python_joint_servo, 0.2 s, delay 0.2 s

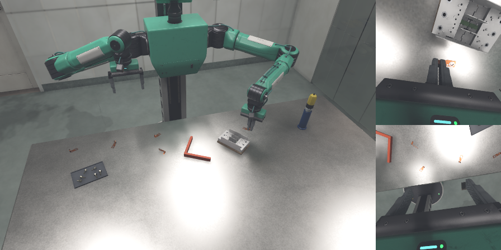R joints 95 59 -65 116 -73 115 -119, 470 -300 338, 0 0 -100, 0 -100 0, 110. L joints 81 50 -90 104 83 -85 8, 578 262 74, 0 0 -100, -71 -70 0, 4. Torso joints 556. Base. Camera 1457 -287 943, -74 19 -65, 25 97 -1
right.servo_j([1.665, 1.028, -1.132, 2.024, -1.280, 2.008, -2.070])
right.gripper.move(0.110)
left.servo_j([1.422, 0.881, -1.562, 1.807, 1.447, -1.483, 0.135])
left.gripper.move(0.004)
torso.move(0.556)
base.move(0.000, 0.000, 0.000)

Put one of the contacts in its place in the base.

right.servo_j([1.667, 1.027, -1.131, 2.023, -1.278, 2.010, -2.069])
left.servo_j([1.438, 0.735, -1.567, 1.847, 1.446, -1.512, 0.189])
